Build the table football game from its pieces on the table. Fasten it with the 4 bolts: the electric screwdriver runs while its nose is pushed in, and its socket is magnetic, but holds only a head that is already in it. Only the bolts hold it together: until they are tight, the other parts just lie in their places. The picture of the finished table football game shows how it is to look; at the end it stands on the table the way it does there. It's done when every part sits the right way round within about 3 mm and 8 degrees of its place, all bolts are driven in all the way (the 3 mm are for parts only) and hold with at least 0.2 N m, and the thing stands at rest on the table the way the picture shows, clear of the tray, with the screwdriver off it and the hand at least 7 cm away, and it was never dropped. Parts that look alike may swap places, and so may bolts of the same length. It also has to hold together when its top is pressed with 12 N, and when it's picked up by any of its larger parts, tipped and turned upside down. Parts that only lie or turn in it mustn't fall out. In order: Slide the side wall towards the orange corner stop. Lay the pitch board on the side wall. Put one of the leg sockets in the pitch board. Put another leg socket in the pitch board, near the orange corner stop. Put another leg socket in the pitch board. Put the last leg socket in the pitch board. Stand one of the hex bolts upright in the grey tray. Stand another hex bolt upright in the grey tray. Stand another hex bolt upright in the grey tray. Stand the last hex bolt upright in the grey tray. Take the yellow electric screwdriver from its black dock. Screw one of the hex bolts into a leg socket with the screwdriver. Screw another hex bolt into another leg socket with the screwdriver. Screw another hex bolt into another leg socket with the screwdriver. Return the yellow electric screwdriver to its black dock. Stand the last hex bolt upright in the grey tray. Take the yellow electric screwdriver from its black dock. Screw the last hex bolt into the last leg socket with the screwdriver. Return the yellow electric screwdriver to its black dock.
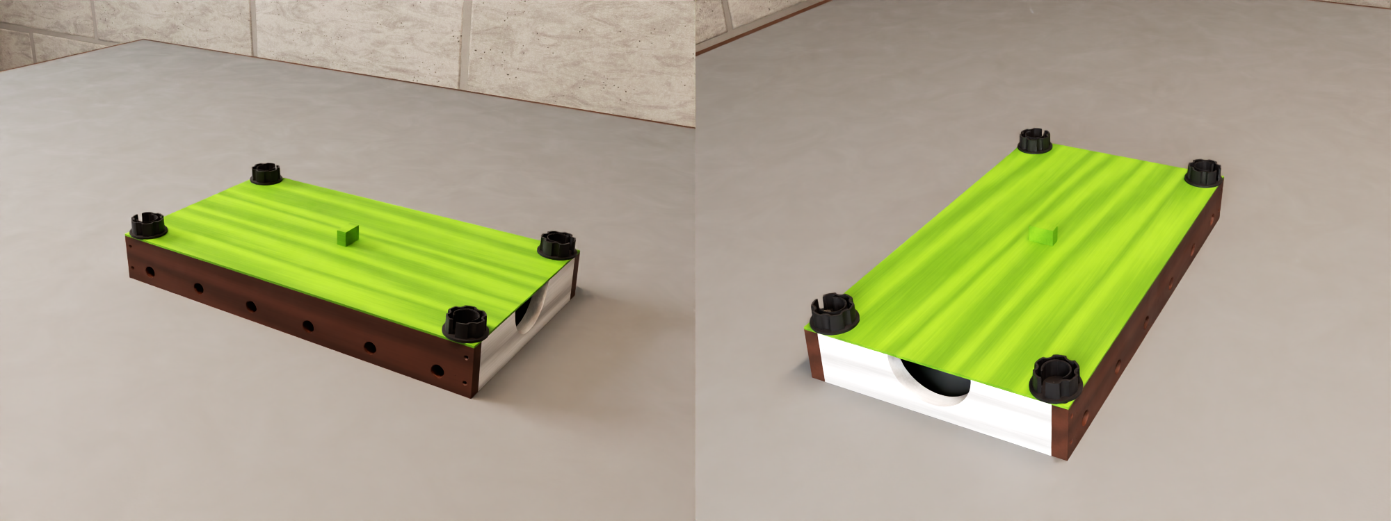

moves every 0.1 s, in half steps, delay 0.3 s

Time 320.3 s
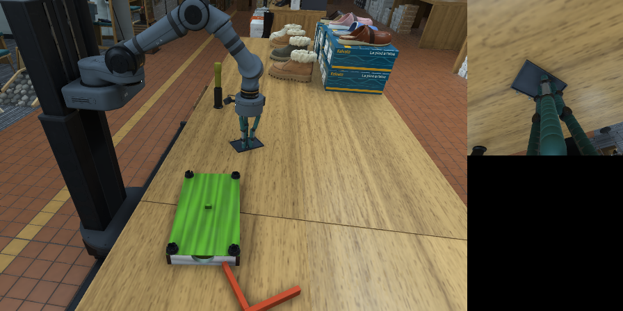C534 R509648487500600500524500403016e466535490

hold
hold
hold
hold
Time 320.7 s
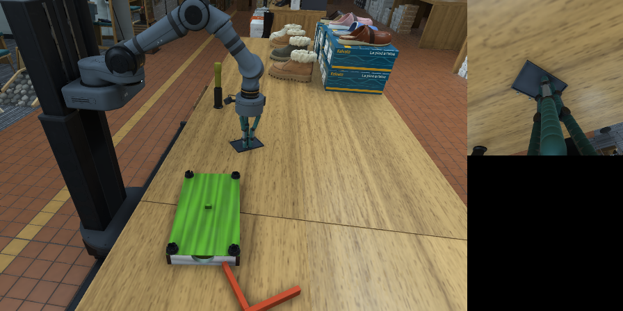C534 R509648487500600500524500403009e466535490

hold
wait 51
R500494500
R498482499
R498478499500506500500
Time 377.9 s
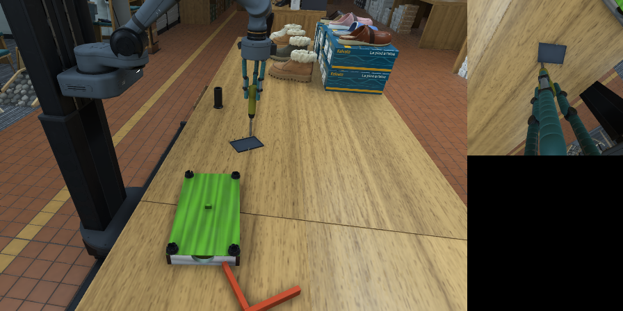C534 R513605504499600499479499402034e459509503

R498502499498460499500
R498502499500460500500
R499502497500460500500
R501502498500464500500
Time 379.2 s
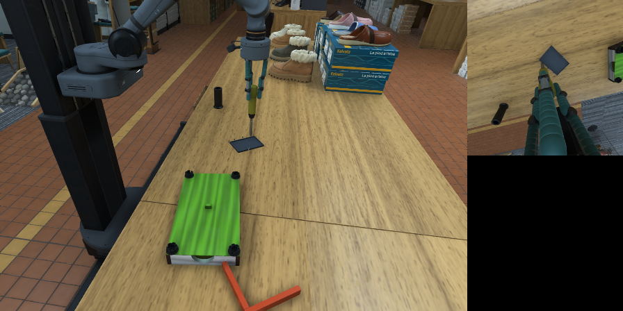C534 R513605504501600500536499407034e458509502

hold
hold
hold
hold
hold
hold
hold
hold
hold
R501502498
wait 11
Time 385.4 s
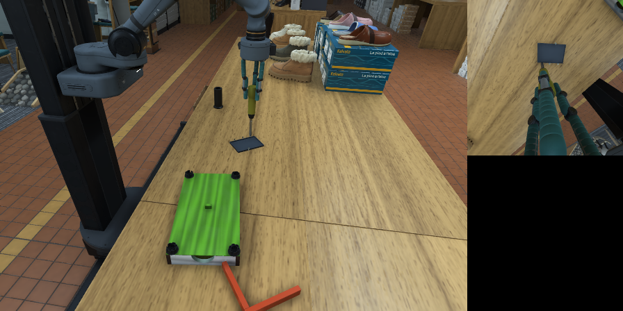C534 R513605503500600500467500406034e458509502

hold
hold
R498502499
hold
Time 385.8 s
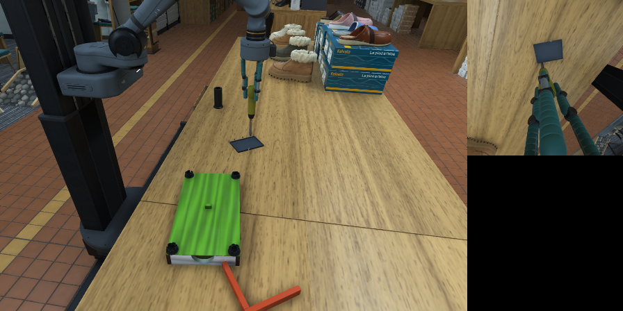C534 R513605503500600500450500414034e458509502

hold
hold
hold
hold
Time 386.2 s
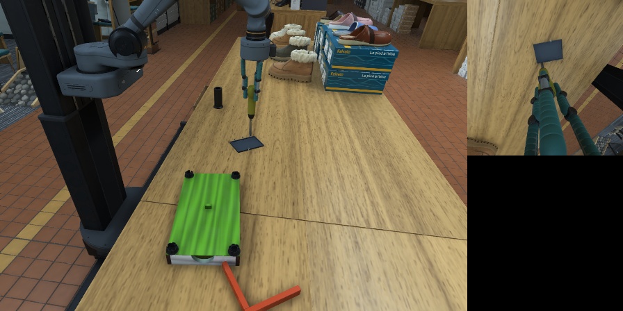C534 R513605503500600500449500414034e458509502

hold
hold
hold
hold
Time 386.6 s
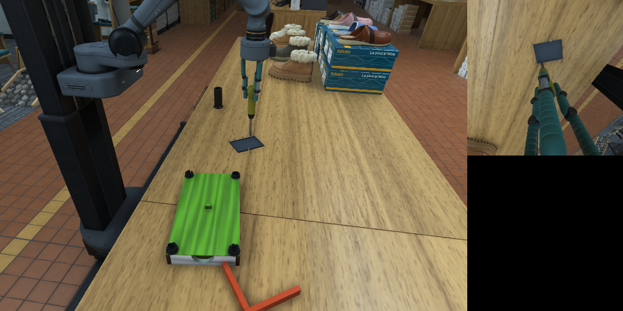C534 R513605503500600500449500414034e458509502

hold
hold
hold
hold
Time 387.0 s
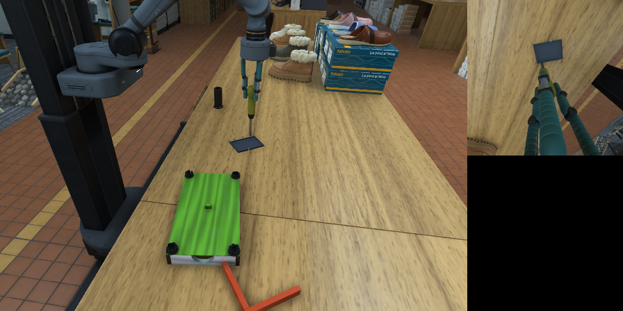C534 R513605503500600500449500414034e458509502

R500502500500512500500
R500502500500528500500
R502504501497538501500
R500504500497540501500
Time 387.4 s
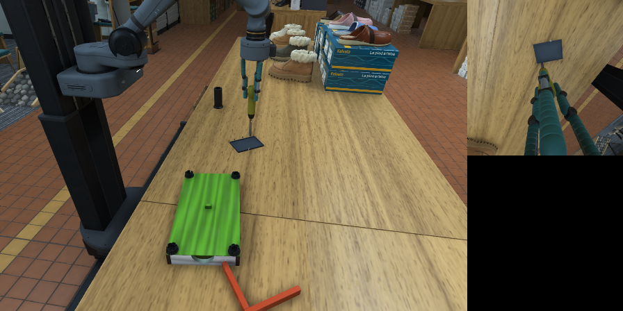C534 R513605503500600500449500414034e458509502

R501502498500540500500
R499502497500538500500
R501502498499538502500
R500504500497538501500
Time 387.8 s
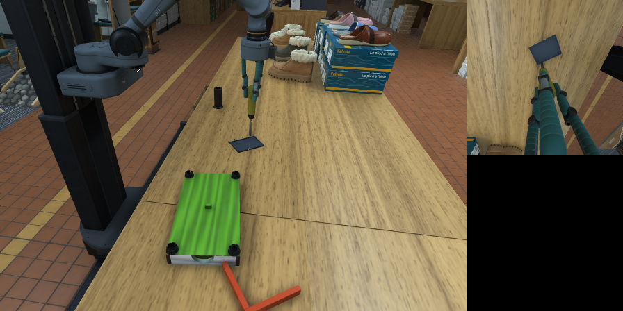C534 R513605503500600500427500432034e459509503

R500504500497526501500
hold
R500502500500502500500
hold
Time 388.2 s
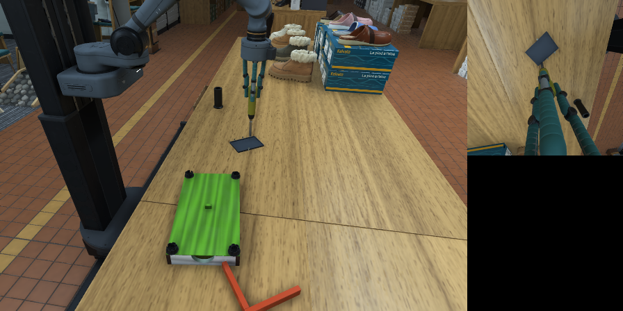C534 R513605503499600500411499454034e459509503

hold
hold
hold
hold
hold
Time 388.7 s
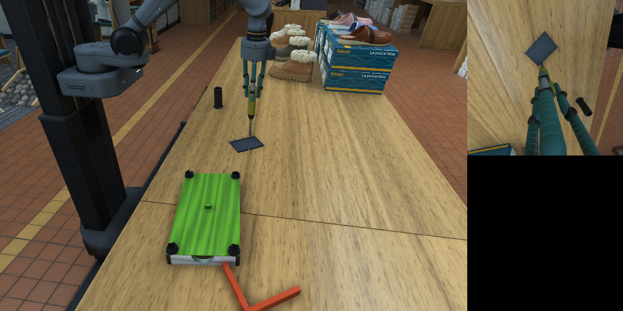C534 R513605503499600500410499457034e459509503

hold
hold
hold
hold
hold
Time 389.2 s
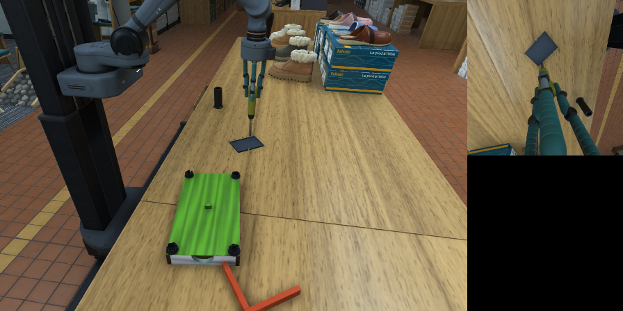C534 R513605503499600500410499457034e459509503

hold
hold
hold
R500502500500494500500
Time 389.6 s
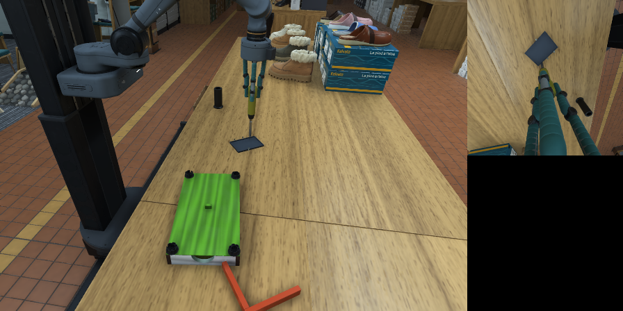C534 R513605503499600500410499457034e459509503

R500502500498480499500
R500502500498466499500
R500502500500458500500
R500502500500458500500
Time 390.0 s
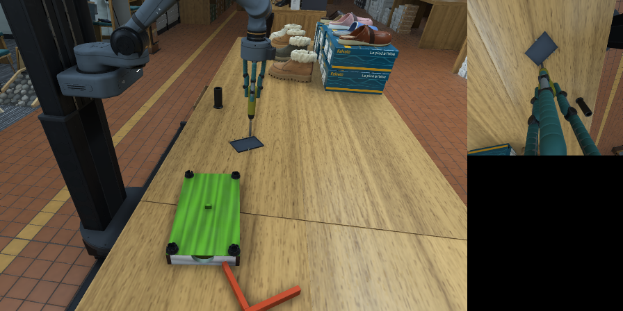C534 R513605503499600500410499456034e459509503

R502502501500458500500
R501502503498460499500
R501500503498460499500
R500500500500458500500
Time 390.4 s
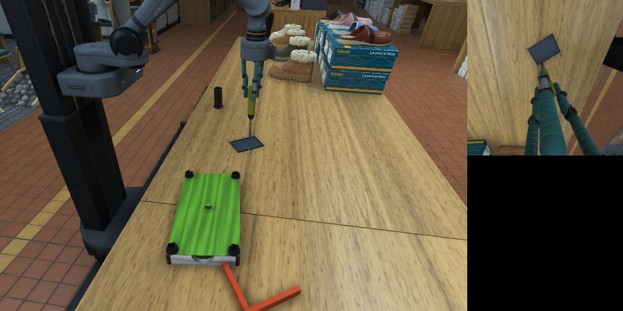C534 R512605503499600500425500433034e459509503

R501500498500458500500
R501500498500460500500
R500502500500460500500
R502502501500460500500
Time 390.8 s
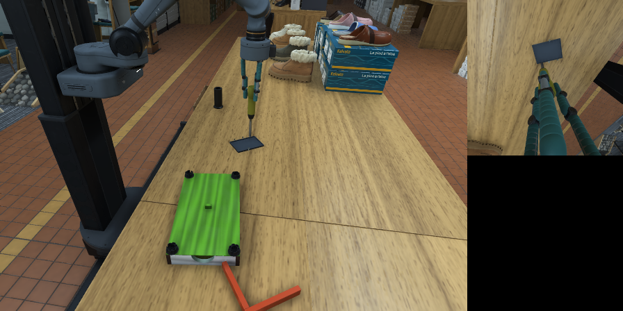C534 R513605503500600499449499414034e459509503

R500500500498460499500
R501500498498462499500
R501500498500462500500
R501500498500466500500
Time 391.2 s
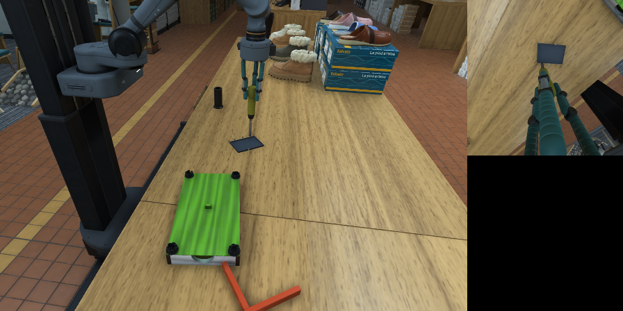C534 R512605503500600500476500403034e458509502

R500500500500480500500
R500500500498494499500
hold
hold
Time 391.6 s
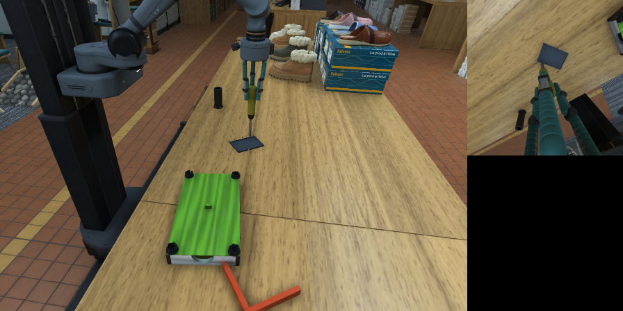C534 R512605503500600500504500400034e458509501

hold
hold
hold
hold
hold
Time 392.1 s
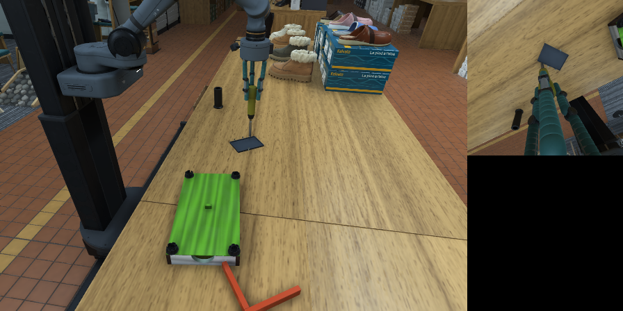C534 R512605503500600500507500400034e458509501

hold
hold
hold
hold
hold
hold
hold
hold
hold
R501502498
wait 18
R502494501
R502484501
R500476500
R499474502
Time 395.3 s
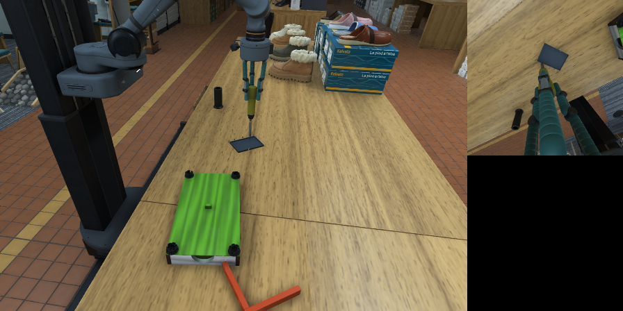C534 R512605503500600500507500400034e458509501

R498476499
R498478499
R497478501
R499478502
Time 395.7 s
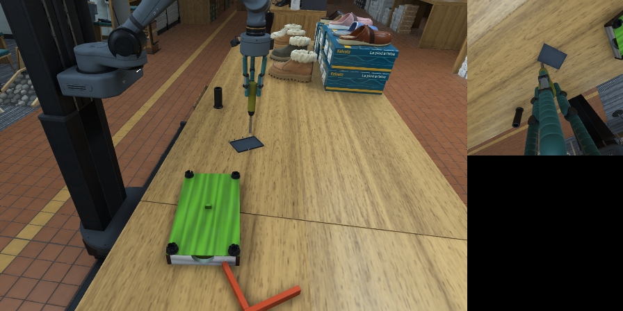C534 R512601503500600499507499400034e457508502

R500484500
hold
R500498500
hold
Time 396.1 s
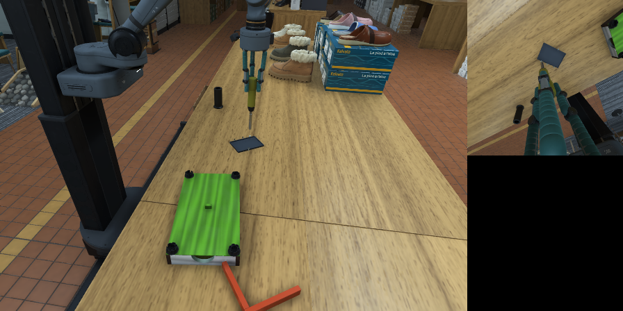C534 R512597503500600499507499400034e456506502

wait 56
R497500497
R490504491
R482510484
R477518478
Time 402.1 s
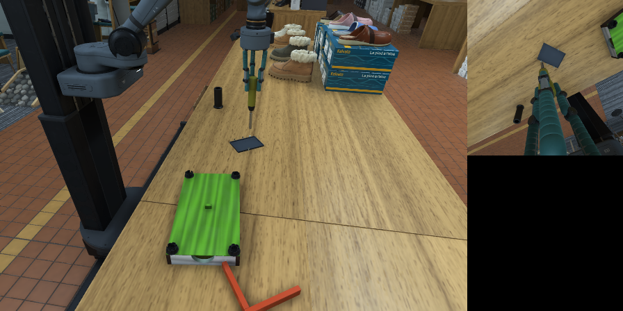C534 R512597503500600499507499400034e456506502

R480522483
R488522490
R495516496
hold
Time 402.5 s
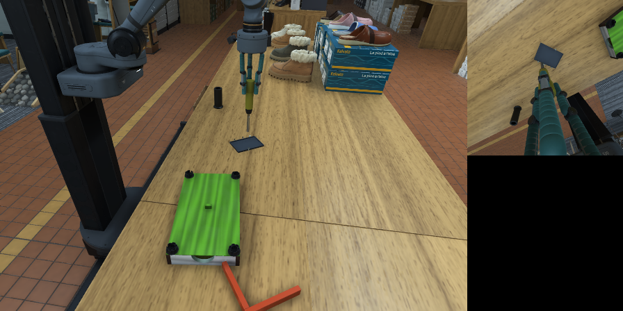C534 R509599500500600499507499400034e454505500

hold
hold
hold
hold
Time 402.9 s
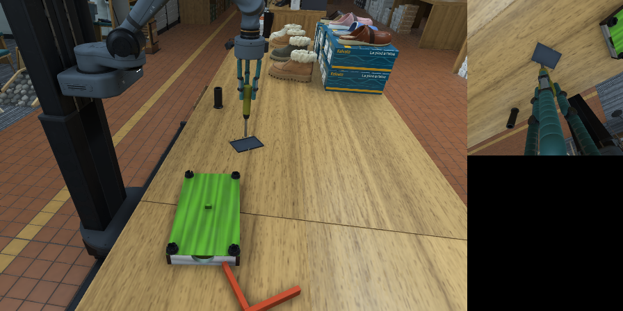C534 R508603499500600499507499400034e454505499

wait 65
R497500501
R492502504
R487502507
R487502507
R490502505
R496504501
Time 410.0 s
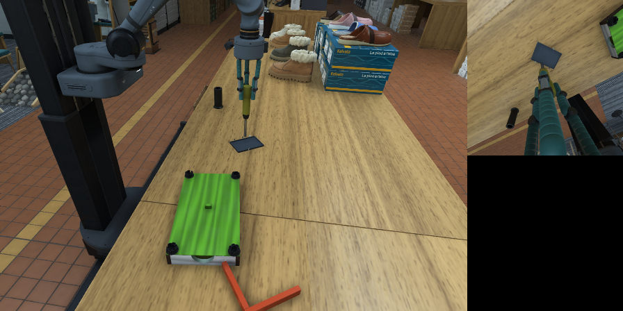C534 R507603499500600499507499400034e453505499

hold
R500500500
hold
hold
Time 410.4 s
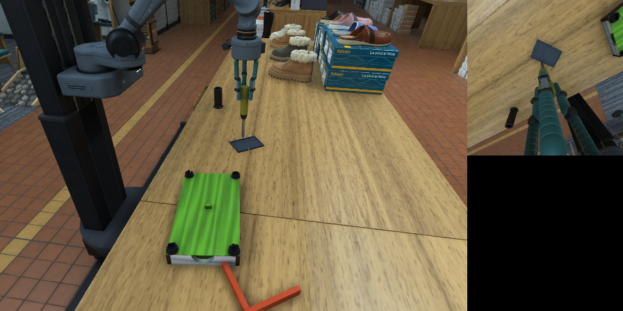C534 R505604500500600499507499400034e452504499

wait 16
R499496502
hold
hold
hold
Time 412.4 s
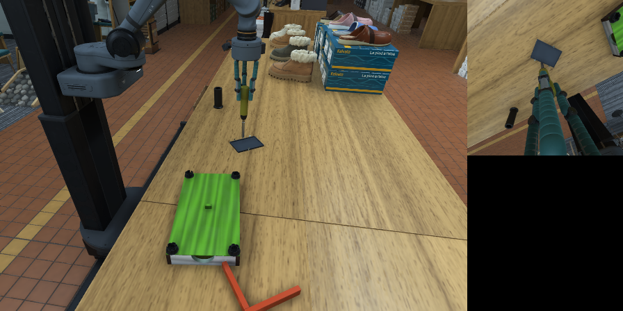C534 R505604500500600499507499400034e452504499

hold
hold
R500498500
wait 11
R501498498
hold
R499498497502500501500
R499498497
hold
hold
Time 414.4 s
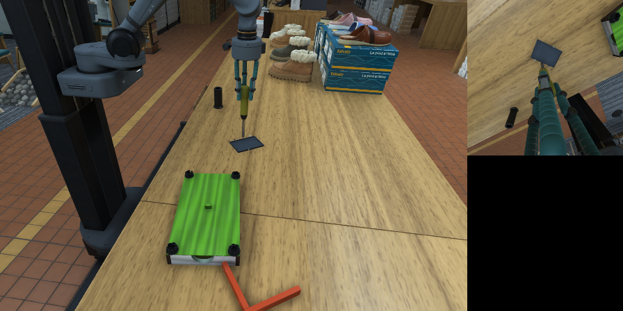C534 R505604500500600499507499400034e452504499

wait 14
R499500502
hold
hold
hold
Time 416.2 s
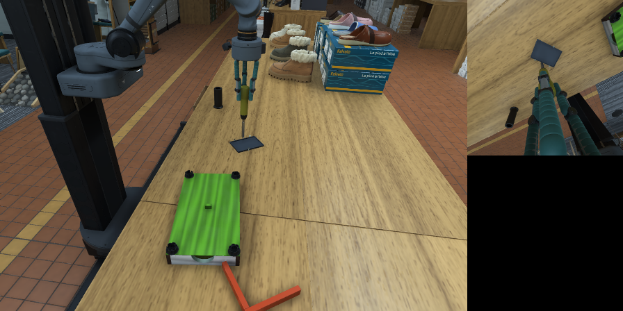C534 R505604500500600500507500400034e452504499

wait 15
R500500500
R500502500
R500504500500510500500
R499502502500526500500
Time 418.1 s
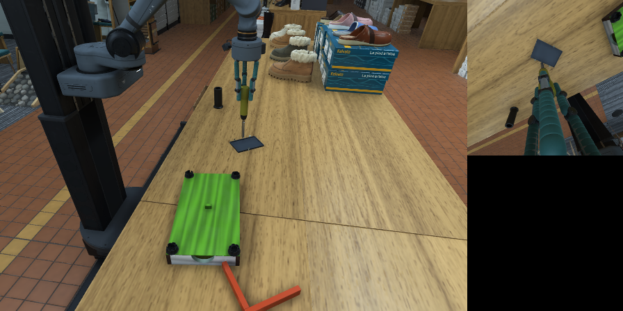C534 R505605500500600500507500400034e453504499

R499502502500536500500
R499500502500538500500
R500500500500538500500
R500502500500540500500
